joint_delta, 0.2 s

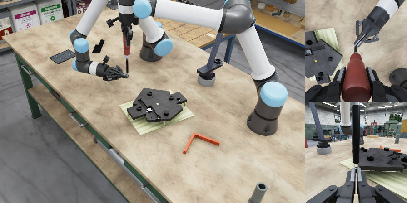R joints -20 33 111 55 50 1, 418 -244 96, -50 87 -1, 87 50 0, 2. L joints 51 33 52 85 90 29, 409 -226 318, 0 -2 -100, -37 -93 2, 36. Camera 1241 849 1063, -53 -55 -64, -74 67 4

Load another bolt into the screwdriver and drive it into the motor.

R500511495486500489498 L500499502502501500490
